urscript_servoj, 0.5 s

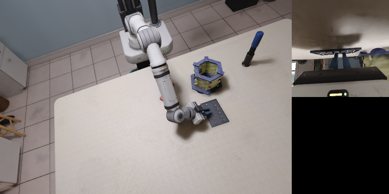R joints -4 62 75 65 69 48, 689 235 24, -10 84 -53, -99 -12 0, 13. Torso joints 419. Base. Camera 1062 -42 937, -53 -2 -85, 23 96 -17
servoj([-0.0732, 1.0788, 1.3032, 1.1339, 1.2033, 0.8336])
rq_move(224)
set_torso([0.419])
set_base([0.000, 0.000, 0.0000])

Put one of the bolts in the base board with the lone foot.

servoj([-0.0786, 1.0903, 1.2985, 1.1406, 1.1961, 0.8285])
set_base([0.000, 0.000, 0.0003])
